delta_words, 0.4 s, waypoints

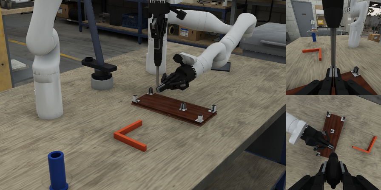R 59 300 1232, 1 100 -1, -35 0 -94, 28. L 78 485 1246, -78 27 -56, -58 0 81, 2. Camera 571, 0 38 92, 100 -1 0

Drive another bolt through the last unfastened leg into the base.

R down 1 tipaway 0 close 28 L up 1 open 4
